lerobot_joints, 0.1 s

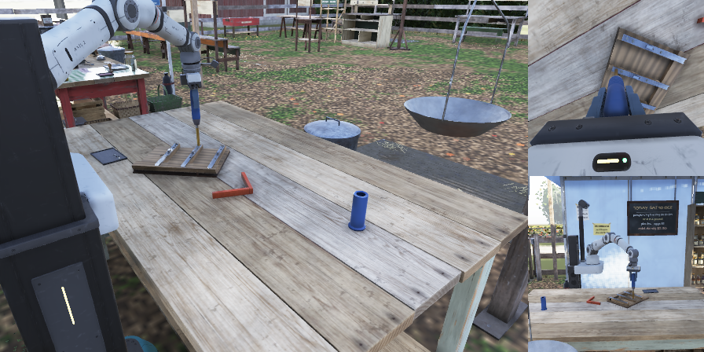R joints 56 62 51 -1 65 54, 466 -605 211, -1 -2 -100, -94 33 0, 32. Torso joints 585. Base. Camera -817 8 578, 73 -53 -44, -59 -81 0
{"j1.pos": 55.8, "j2.pos": 62.4, "j3.pos": 51.2, "j4.pos": -1.1, "j5.pos": 65.4, "j6.pos": 54.0, "grip.pos": 29, "t1.pos": 585.1, "forward.pos": 0.0, "left.pos": 0.0, "turn_left.pos": 0.0}

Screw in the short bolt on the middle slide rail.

{"j1.pos": 55.8, "j2.pos": 62.4, "j3.pos": 51.3, "j4.pos": -1.2, "j5.pos": 65.1, "j6.pos": 54.0, "grip.pos": 0, "t1.pos": 585.0, "forward.pos": 0.1, "left.pos": 0.0, "turn_left.pos": 0.0}
